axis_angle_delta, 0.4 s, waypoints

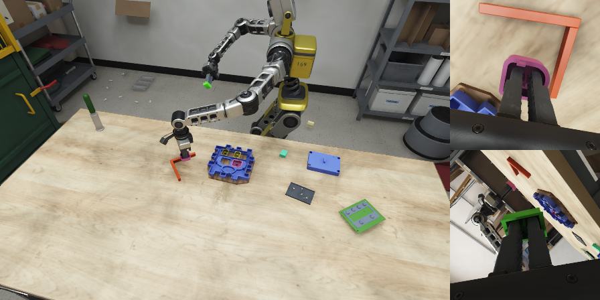R 441 72 152, -4 95 -30, -49 -28 -82, 9. L 416 601 89, 0 0 -100, 54 -84 0, 9. Base. Camera 50 1399 983, 15 -69 -71, -98 -21 0

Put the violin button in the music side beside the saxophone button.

right position: 0.0 0.0 0.0; gripper: 0.0
left position: -3.7 -1.3 4.5; rotation: 0.02 -0.01 1.00 11.2; gripper: 0.0
base: 0.0 0.0 0.0
